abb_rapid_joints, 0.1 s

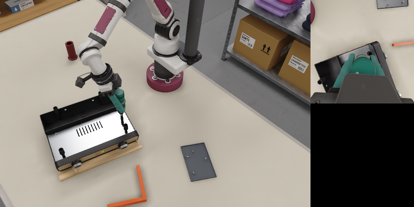R joints -11 24 100 -7 80 -158, 332 127 186, -24 21 -95, 66 75 0, 35. Camera 692 695 970, -44 -48 -76, -75 66 1
MoveAbsJ [-11.1,24.2,100.5,-7.2,80.2,-158.1], vmax, fine, tool0;
g_MoveTo 34.6;

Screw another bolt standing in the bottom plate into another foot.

MoveAbsJ [-11.2,22.7,99.6,-8.4,83.0,-158.5], vmax, fine, tool0;
g_MoveTo 0.0;
